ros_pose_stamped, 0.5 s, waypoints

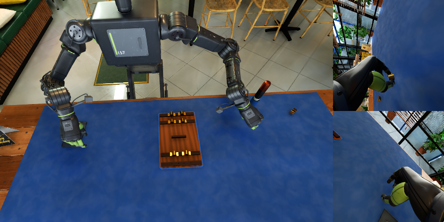R 463 -219 133, 0 0 -100, 98 18 0, 23, tips 16 20 124, 15 74 126, 7 43 74, -10 40 66, -21 39 59. L 390 585 65, -16 50 -85, -95 -32 0, 7, tips 15 -31 124, 16 -62 125, 7 -45 65, -10 -42 58, -22 -41 53. Base. Camera 769 155 824, -53 0 -85, 4 100 -2
right_pose: {position: {x: 0.4633, y: -0.2187, z: 0.1326}, orientation: {x: -0.642, y: -0.767, z: 0.000, w: 0.002}}
right_gripper: {position: 0.0231}
right_thumb: {thumb_x: 0.0155, thumb_y: 0.0203, thumb_z: 0.1244}
right_index: {index_x: 0.0153, index_y: 0.0735, index_z: 0.1256}
right_middle: {middle_x: 0.0066, middle_y: 0.0433, middle_z: 0.0745}
right_ring: {ring_x: -0.0096, ring_y: 0.0404, ring_z: 0.0663}
right_little: {little_x: -0.0213, little_y: 0.0394, little_z: 0.0594}
left_pose: {position: {x: 0.3897, y: 0.5847, z: 0.0646}, orientation: {x: -0.782, y: 0.561, z: 0.220, w: 0.161}}
left_gripper: {position: 0.0068}
left_thumb: {thumb_x: 0.0153, thumb_y: -0.0314, thumb_z: 0.1243}
left_index: {index_x: 0.0158, index_y: -0.0616, index_z: 0.1252}
left_middle: {middle_x: 0.0067, middle_y: -0.0448, middle_z: 0.0654}
left_ring: {ring_x: -0.0098, ring_y: -0.0417, ring_z: 0.0583}
left_little: {little_x: -0.0216, little_y: -0.0413, little_z: 0.0530}
base: {forward: 0.0000, left: 0.0000, turn_left: 0.000}

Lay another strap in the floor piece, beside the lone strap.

right_pose: {position: {x: 0.4633, y: -0.2187, z: 0.1326}, orientation: {x: -0.642, y: -0.767, z: -0.001, w: 0.002}}
right_gripper: {position: 0.0237}
right_thumb: {thumb_x: 0.0156, thumb_y: 0.0204, thumb_z: 0.1244}
right_middle: {middle_x: 0.0066, middle_y: 0.0433, middle_z: 0.0746}
right_ring: {ring_x: -0.0096, ring_y: 0.0404, ring_z: 0.0664}
right_little: {little_x: -0.0208, little_y: 0.0394, little_z: 0.0585}
left_pose: {position: {x: 0.4056, y: 0.5108, z: 0.0746}, orientation: {x: -0.819, y: 0.574, z: -0.017, w: -0.014}}
left_gripper: {position: 0.0000}
left_thumb: {thumb_x: 0.0154, thumb_y: -0.0371, thumb_z: 0.1228}
left_index: {index_x: 0.0165, index_y: -0.0561, index_z: 0.1237}
left_middle: {middle_x: 0.0066, middle_y: -0.0448, middle_z: 0.0653}
left_ring: {ring_x: -0.0099, ring_y: -0.0419, ring_z: 0.0582}
left_little: {little_x: -0.0213, little_y: -0.0413, little_z: 0.0529}
base: {forward: -0.0001, left: 0.0000, turn_left: 0.000}
